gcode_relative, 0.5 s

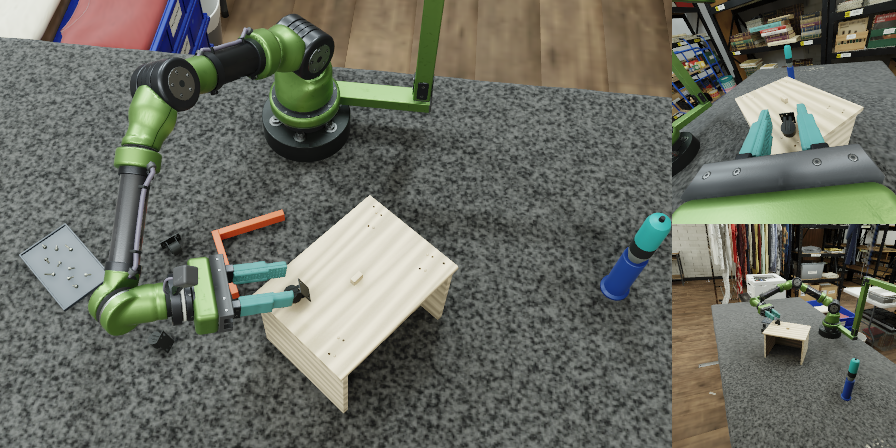R 452 44 213, -36 92 -17, 93 37 0, 36. Camera 894 192 1108, -52 -8 -85, -13 99 -1

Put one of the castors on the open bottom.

G91 G1 X-3.5 Y10.7 Z-26.1 A-0.3 B0.0 C-2.5 S32.0
